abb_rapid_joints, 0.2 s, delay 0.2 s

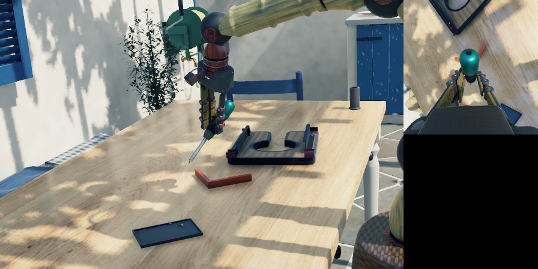R joints 8 -25 65 65 -17 62 117, 577 -141 193, 20 -28 -94, -85 43 -31, 30. Torso joints 3. Base. Camera 21 1320 591, 36 -89 -26, -93 -36 -8
MoveAbsJ [7.5,-24.8,64.6,65.0,-16.5,61.9,117.0], vmax, fine, tool0;
g_MoveTo 29.7;
Set_torso [2.5];
Set_base [0.0,0.0,0.0];

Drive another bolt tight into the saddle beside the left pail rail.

MoveAbsJ [15.1,-19.9,63.4,59.4,-21.2,61.6,106.8], vmax, fine, tool0;
g_MoveTo 0.0;
Set_base [0.0,0.1,0.0];
